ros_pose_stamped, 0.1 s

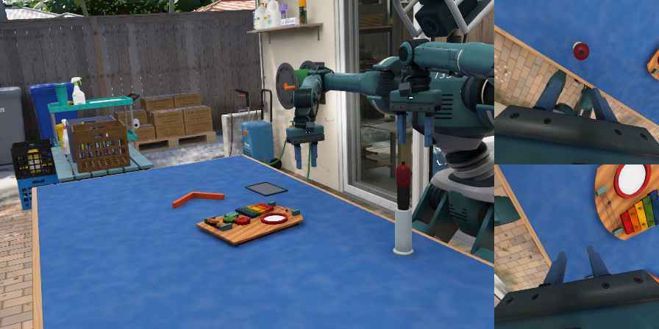R 327 -302 141, 0 0 -100, 100 -9 0, 40. L 257 112 268, 0 0 -100, 34 -94 0, 56. Base. Camera 1084 1050 520, -37 -90 -23, -92 39 -7
right_pose: {position: {x: 0.3274, y: -0.3019, z: 0.1411}, orientation: {x: -0.738, y: -0.675, z: -0.001, w: 0.000}}
right_gripper: {position: 0.0401}
left_pose: {position: {x: 0.2573, y: 0.1120, z: 0.2684}, orientation: {x: 0.985, y: 0.173, z: 0.000, w: 0.001}}
left_gripper: {position: 0.0563}
base: {forward: 0.0000, left: 0.0000, turn_left: 0.000}

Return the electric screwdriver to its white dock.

finished: true
